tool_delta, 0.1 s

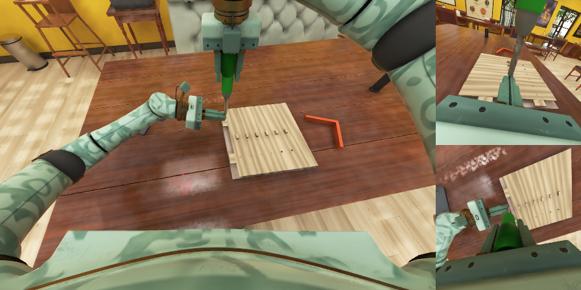R 26 235 343, 1 100 -1, 100 -1 2, 37. L 15 392 343, 98 22 1, 0 0 -100, 2. Base. Head 0 60. Camera 499, 0 87 50, 100 0 0

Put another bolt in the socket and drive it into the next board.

R500500501500500471483 L501500500500500500499 B500500500
